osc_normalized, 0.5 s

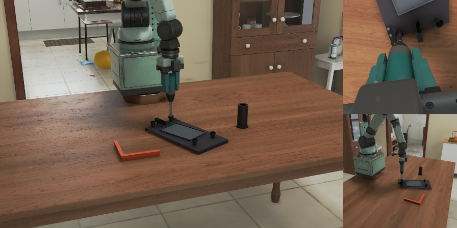R 345 11 148, 0 0 -100, 31 -95 0, 37. Camera 1975 -529 685, -89 30 -35, 32 95 -1

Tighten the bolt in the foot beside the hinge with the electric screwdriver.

[0.004, -0.005, -0.006, 0.000, 0.000, 0.000, 1.00]
